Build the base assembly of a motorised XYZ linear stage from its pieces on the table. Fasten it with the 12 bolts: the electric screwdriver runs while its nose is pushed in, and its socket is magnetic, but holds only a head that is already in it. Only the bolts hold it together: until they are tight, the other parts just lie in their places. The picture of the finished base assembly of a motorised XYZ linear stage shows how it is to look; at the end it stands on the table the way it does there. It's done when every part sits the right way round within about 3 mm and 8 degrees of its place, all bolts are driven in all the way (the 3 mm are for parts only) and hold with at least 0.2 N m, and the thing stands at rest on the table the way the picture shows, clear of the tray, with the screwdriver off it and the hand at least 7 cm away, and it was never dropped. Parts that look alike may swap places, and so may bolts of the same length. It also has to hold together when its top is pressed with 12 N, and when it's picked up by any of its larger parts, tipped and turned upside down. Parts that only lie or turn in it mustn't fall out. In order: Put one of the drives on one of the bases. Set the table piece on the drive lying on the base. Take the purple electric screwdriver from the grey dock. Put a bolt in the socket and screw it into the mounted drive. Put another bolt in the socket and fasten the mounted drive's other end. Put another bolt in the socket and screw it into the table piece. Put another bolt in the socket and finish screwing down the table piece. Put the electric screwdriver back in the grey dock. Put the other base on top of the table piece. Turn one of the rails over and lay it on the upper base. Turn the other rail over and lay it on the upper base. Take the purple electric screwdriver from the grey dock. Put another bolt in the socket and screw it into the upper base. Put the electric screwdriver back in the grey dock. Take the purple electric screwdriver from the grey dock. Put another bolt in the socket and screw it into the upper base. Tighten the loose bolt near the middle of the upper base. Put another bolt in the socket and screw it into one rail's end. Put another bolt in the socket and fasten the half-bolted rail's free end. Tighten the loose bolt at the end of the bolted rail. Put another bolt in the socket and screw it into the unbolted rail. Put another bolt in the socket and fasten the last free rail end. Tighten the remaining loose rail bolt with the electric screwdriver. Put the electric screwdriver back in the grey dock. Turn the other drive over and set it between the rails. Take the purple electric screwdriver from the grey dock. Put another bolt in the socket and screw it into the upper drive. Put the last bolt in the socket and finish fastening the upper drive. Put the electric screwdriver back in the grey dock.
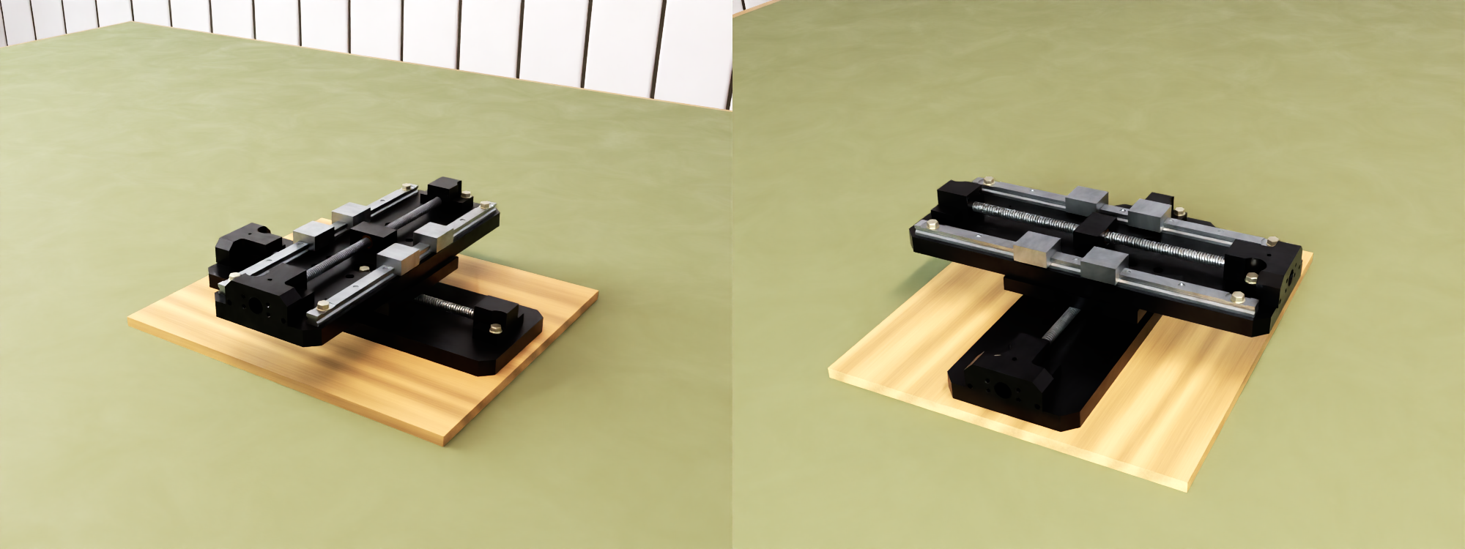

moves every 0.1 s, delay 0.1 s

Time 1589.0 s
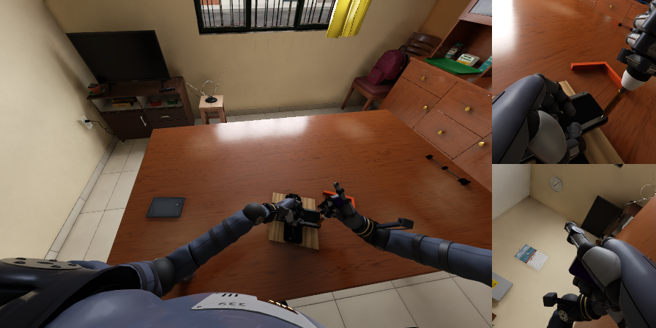C550 R555615304406473481483490598000t565597578i521533575m505529566r489528561l473535569e631574248 L552655311572562467459500409003t517466606i518440608m506457574r490460566l479461560e440632261 E509550

hold
hold
hold
hold
hold
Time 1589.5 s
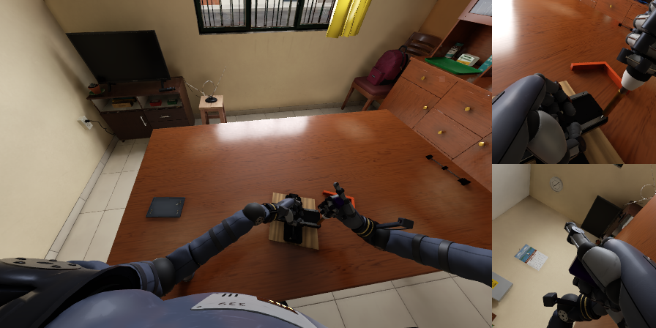C550 R555615304406473481483490598000t565597578i521533575m505529566r489528561l473535569e631574248 L552655311572562467459500409003t517466606i518440608m506457574r490460566l479461560e440632261 E509550

hold
hold
hold
hold
hold
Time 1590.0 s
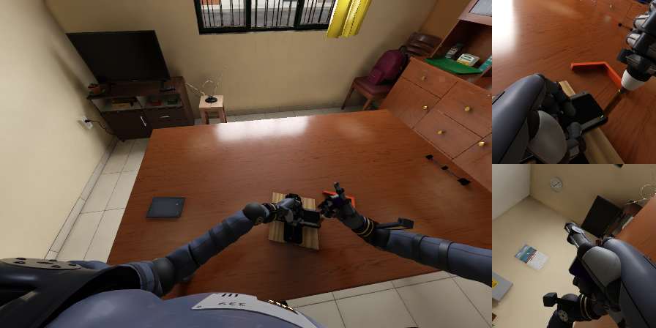C550 R555615304406473481483490598000t565597578i521533575m505529566r489528561l473535569e631574248 L552655311572562467459500409003t517466606i518440608m506457574r490460566l479461560e440632261 E509550

hold
hold
hold
hold
hold
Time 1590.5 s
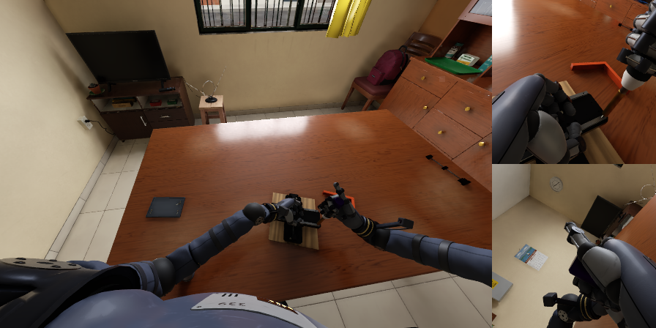C550 R555615304406473481483490598000t565597578i521533575m505529566r489528561l473535569e631574248 L552655311572562467459500409003t517466606i518440608m506457574r490460566l479461560e440632261 E509550

hold
hold
hold
hold
hold
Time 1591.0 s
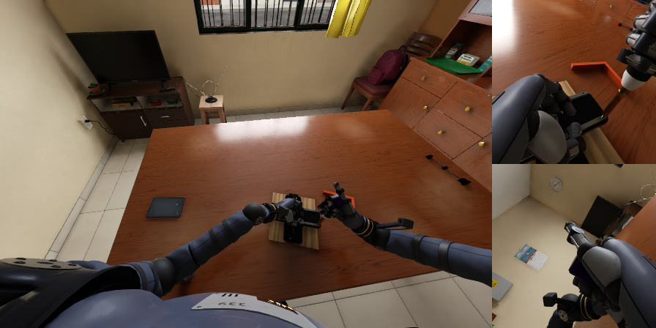C550 R555615304406473481483490598000t565597578i521533575m505529566r489528561l473535569e631574248 L552655311572562467459500409003t517466606i518440608m506457574r490460566l479461560e440632261 E509550

hold
hold
R499499498
R499500498
hold
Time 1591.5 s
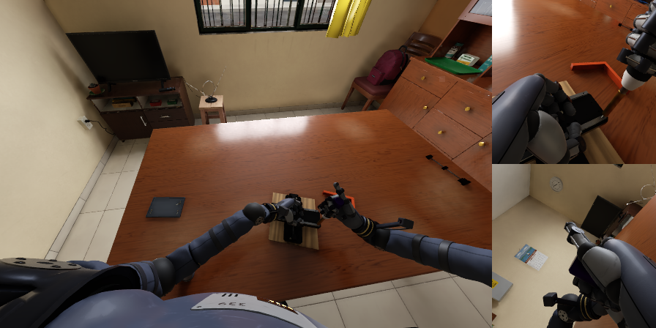C550 R555615304406473481483490598000t565597578i521533575m505529566r489528561l473535569e631574247 L552655311572562467459500409003t517466606i518440608m506457574r490460566l479461560e440632261 E509550

R500501499500500499500
R500502500
R499502500
hold
hold
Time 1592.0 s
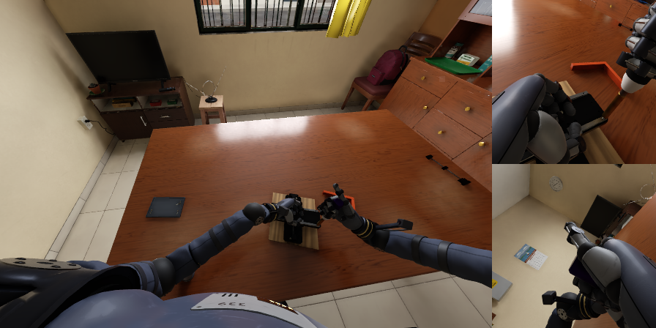C550 R555616304406473481483490598000t565597578i521533575m505529566r489528561l473535569e631575248 L552655311572562467459500409003t517466606i518440608m506457574r490460566l479461560e440632261 E509550

hold
R500500500
hold
hold
hold
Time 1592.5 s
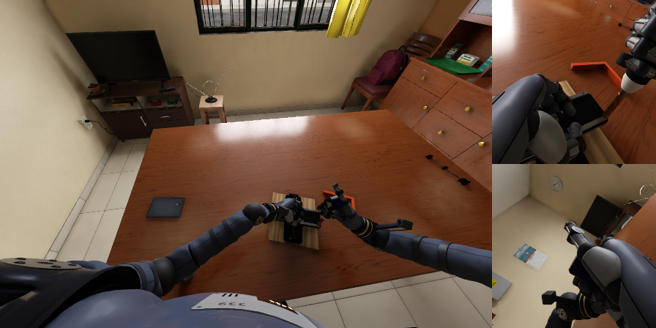C550 R555616304406473481483490598000t565597578i521533575m505529566r489528561l473535569e631575248 L552655311572562467459500409003t517466606i518440608m506457574r490460566l479461560e440632261 E509550

hold
hold
hold
hold
hold
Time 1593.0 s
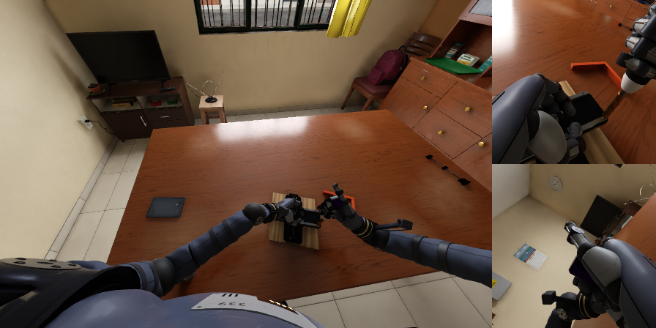C550 R555616304406473481483490598000t565597578i521533575m505529566r489528561l473535569e631575248 L552655311572562467459500409003t517466606i518440608m506457574r490460566l479461560e440632261 E509550

hold
hold
hold
hold
hold
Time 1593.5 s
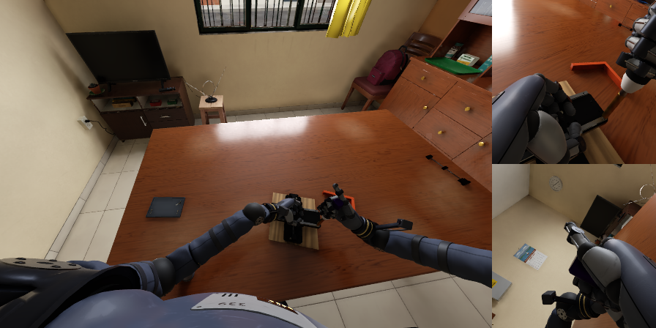C550 R555616304406473481483490598000t565597578i521533575m505529566r489528561l473535569e631575248 L552655311572562467459500409003t517466606i518440608m506457574r490460566l479461560e440632261 E509550

hold
hold
hold
hold
hold
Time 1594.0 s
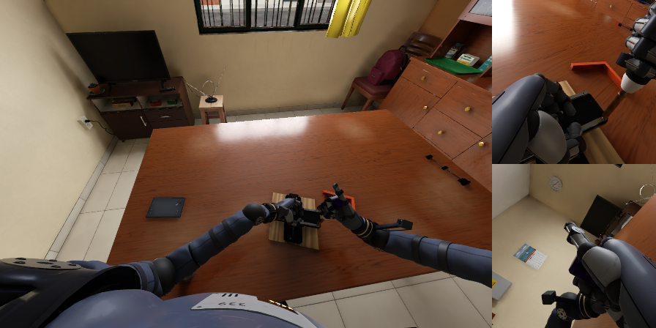C550 R555616304406473481483490598000t565597578i521533575m505529566r489528561l473535569e631575248 L552655311572562467459500409003t517466606i518440608m506457574r490460566l479461560e440632261 E509550

hold
hold
hold
hold
hold
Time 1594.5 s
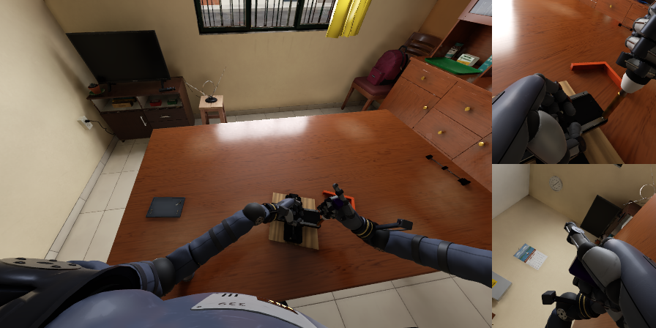C550 R555616304406473481483490598000t565597578i521533575m505529566r489528561l473535569e631575248 L552655311572562467459500409003t517466606i518440608m506457574r490460566l479461560e440632261 E509550

hold
hold
hold
hold
hold
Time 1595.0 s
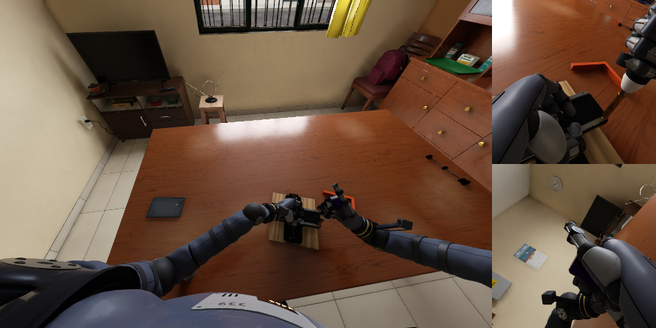C550 R555616304406473481483490598000t565597578i521533575m505529566r489528561l473535569e631575248 L552655311572562467459500409003t517466606i518440608m506457574r490460566l479461560e440632261 E509550

hold
hold
hold
hold
hold
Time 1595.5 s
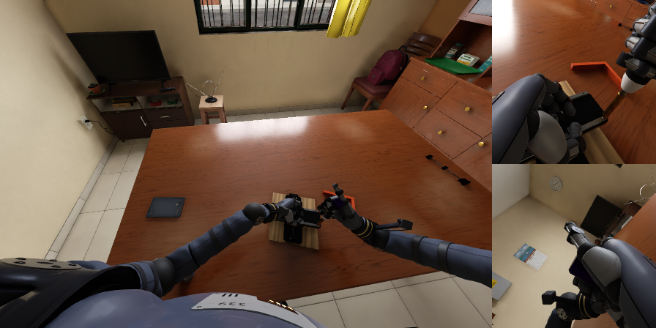C550 R555616304406473481483490598000t565597578i521533575m505529566r489528561l473535569e631575248 L552655311572562467459500409003t517466606i518440608m506457574r490460566l479461560e440632261 E509550

hold
hold
hold
hold
hold
